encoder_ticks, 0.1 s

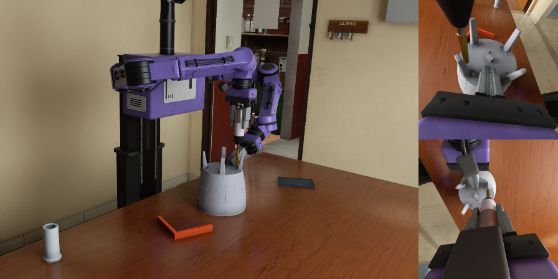R joints 101 37 91 94 58 119 106, 516 -130 307, 0 -1 -100, 100 2 0, 35. L joints 92 21 63 88 -11 -36 105, 475 -100 160, -14 -81 -56, -99 17 0, 2. Torso joints 771. Base. Camera 1288 -1297 619, -59 77 -26, 79 62 4
3193,2465,3083,3120,2710,3405,3259,35,3100,2292,2760,3045,1924,1638,3243,2,771,0,0,2048

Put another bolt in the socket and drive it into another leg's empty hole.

3192,2468,3083,3124,2710,3404,3261,25,3098,2290,2757,3043,1923,1637,3243,6,771,0,0,2048
